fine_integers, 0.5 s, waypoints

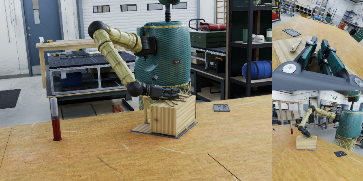R 772 -239 195, 5 98 -19, 100 -5 1, 13. Base. Camera 2424 -895 626, -94 25 -22, 26 96 -5
77198,-23906,19531,-13829,-13323,-11505,1336,0,0,0

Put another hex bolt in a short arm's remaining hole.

77235,-23825,20309,-13770,-13507,-11580,1332,2,1,-2
